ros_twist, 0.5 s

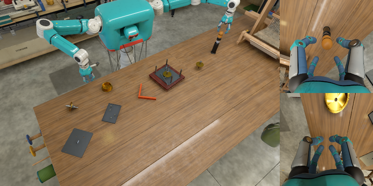R 313 -448 889, 0 0 -100, 72 -69 0, 24, tips 0 -19 123, 19 0 123, 0 19 123, -19 0 123. L 420 691 996, 1 -1 -100, -19 -98 1, 70, tips 0 42 123, 41 0 123, 0 -41 123, -41 0 123. Base. Camera 1248 -556 1845, -54 30 -79, 49 87 0

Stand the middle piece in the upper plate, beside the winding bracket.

right_twist: {linear: {x: 0.000, y: 0.000, z: 0.000}, angular: {x: 0.00, y: 0.00, z: 0.00}}
right_gripper: {position: 0.024}
right_thumb: {thumb_x: 0.000, thumb_y: 0.000, thumb_z: 0.000}
right_index: {index_x: 0.000, index_y: 0.000, index_z: 0.000}
right_middle: {middle_x: 0.000, middle_y: 0.000, middle_z: 0.000}
right_ring: {ring_x: 0.000, ring_y: 0.000, ring_z: 0.000}
left_twist: {linear: {x: -0.001, y: 0.001, z: 0.011}, angular: {x: 0.00, y: 0.00, z: 0.00}}
left_gripper: {position: 0.070}
left_thumb: {thumb_x: 0.000, thumb_y: 0.000, thumb_z: 0.000}
left_index: {index_x: 0.000, index_y: 0.000, index_z: 0.000}
left_middle: {middle_x: 0.000, middle_y: 0.000, middle_z: 0.000}
left_ring: {ring_x: 0.000, ring_y: 0.000, ring_z: 0.000}
cmd_vel: {linear: {x: 0.000, y: 0.000}, angular: {z: 0.000}}
